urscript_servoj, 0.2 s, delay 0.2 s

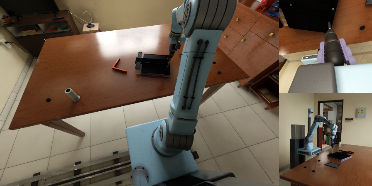R joints 19 28 -2 90 -19 73 -41, 558 -185 204, 1 0 -100, 0 -100 0, 32. Torso joints 423. Base. Camera 8 168 636, 52 -13 -84, -24 -97 0
servoj([0.3373, 0.4929, -0.0263, 1.5649, -0.3390, 1.2657, -0.7201])
rq_move(140)
set_torso([0.423])
set_base([0.000, 0.000, 0.0000])

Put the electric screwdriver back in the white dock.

servoj([0.3372, 0.4917, -0.0263, 1.5638, -0.3402, 1.2693, -0.7211])
rq_move(255)
